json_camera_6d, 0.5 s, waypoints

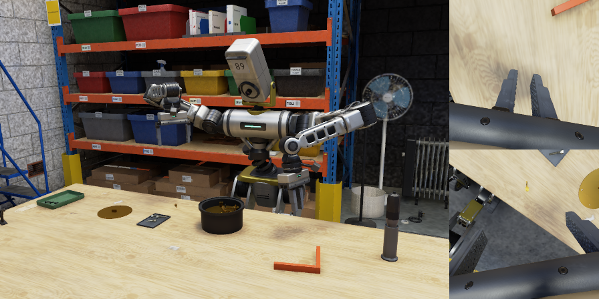R -206 -34 1579, 3 97 23, -91 12 -40, 110. L 245 192 1303, 14 99 9, -75 16 -64, 20. Base. Camera 602, -3 -97 -23
{"right": {"position": [-0.206, -0.034, 1.579], "rotation": [0.413, 0.198, -0.889, -0.910, 0.124, -0.396], "gripper": 0.110}, "left": {"position": [0.245, 0.192, 1.303], "rotation": [0.646, -0.026, -0.763, -0.750, 0.164, -0.641], "gripper": 0.020}, "base": [0.000, 0.000, 0.000]}

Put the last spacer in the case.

{"right": {"position": [-0.206, -0.034, 1.579], "rotation": [0.414, 0.198, -0.889, -0.910, 0.123, -0.396], "gripper": 0.110}, "left": {"position": [0.357, 0.210, 1.271], "rotation": [0.622, -0.125, -0.773, -0.756, 0.162, -0.634], "gripper": 0.027}, "base": [0.000, 0.000, 0.000]}
